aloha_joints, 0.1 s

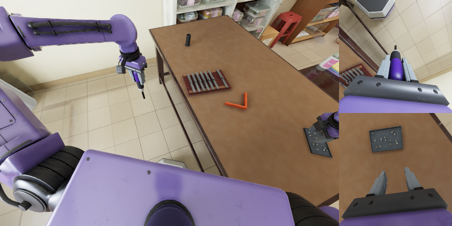R joints 119 97 59 99 -79 -108 -53, 403 -622 135, 0 -34 -94, -100 -1 0, 50. L joints 142 45 42 107 -32 -89 56, 480 230 240, 0 0 -100, 24 97 0, 31. Torso joints 707. Base. Camera 114 12 645, 47 9 -88, 19 -98 0
[2.470, 0.777, 0.728, 1.870, -0.563, -1.560, 0.969, 0.33, 2.078, 1.696, 1.024, 1.726, -1.382, -1.887, -0.918, 0.53, 0.707, 0.000, 0.000, 0.000]

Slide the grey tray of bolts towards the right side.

[2.472, 0.775, 0.728, 1.870, -0.561, -1.562, 0.970, 0.22, 2.053, 1.665, 0.971, 1.606, -1.430, -1.750, -1.004, 0.53, 0.707, 0.000, 0.000, 0.000]
